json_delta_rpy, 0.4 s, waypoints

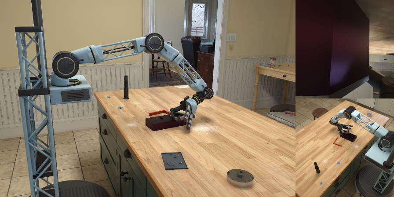R 647 -120 814, -87 -22 -43, 25 -97 0, 4, tips 0 -15 158, 30 116 165, 0 12 160, -30 115 165. Camera -14 -1526 1362, 32 91 -26, 94 -33 0

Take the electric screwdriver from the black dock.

{"arm": {"position": {"x": -0.5, "y": 0.8, "z": 4.8}, "grip": 0.04, "thumb": {"thumb_x": 0.0, "thumb_y": -1.3, "thumb_z": 0.0}, "index": {"index_x": 0.0, "index_y": 8.4, "index_z": -7.6}, "middle": {"middle_x": 0.0, "middle_y": 1.0, "middle_z": 0.0}, "ring": {"ring_x": 0.0, "ring_y": 9.0, "ring_z": -7.3}}}
